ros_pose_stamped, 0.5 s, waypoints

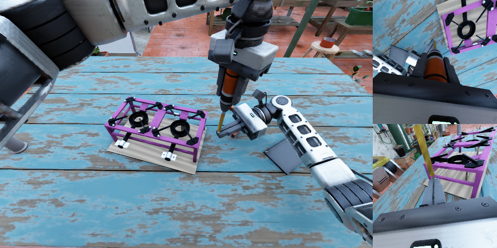R 403 -110 92, -34 92 -21, 94 35 0, 2. L 399 -99 249, 0 0 -100, 73 68 0, 34. Base. Head 0 50. Camera 117 0 476, 64 0 -77, 0 -100 0
right_pose: {position: {x: 0.4032, y: -0.1102, z: 0.0916}, orientation: {x: -0.446, y: -0.639, z: -0.356, w: 0.516}}
right_gripper: {position: 0.0016}
left_pose: {position: {x: 0.3992, y: -0.0995, z: 0.2489}, orientation: {x: 0.401, y: 0.916, z: -0.001, w: 0.001}}
left_gripper: {position: 0.0340}
base: {forward: 0.0000, left: 0.0000, turn_left: 0.000}
head: {pan: -0.001, tilt: 0.871}

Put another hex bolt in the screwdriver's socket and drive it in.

right_pose: {position: {x: 0.4029, y: -0.1103, z: 0.0916}, orientation: {x: -0.447, y: -0.640, z: -0.355, w: 0.515}}
right_gripper: {position: 0.0000}
left_pose: {position: {x: 0.3994, y: -0.0996, z: 0.2416}, orientation: {x: 0.356, y: 0.935, z: -0.001, w: 0.001}}
left_gripper: {position: 0.0243}
base: {forward: -0.0001, left: 0.0000, turn_left: 0.000}
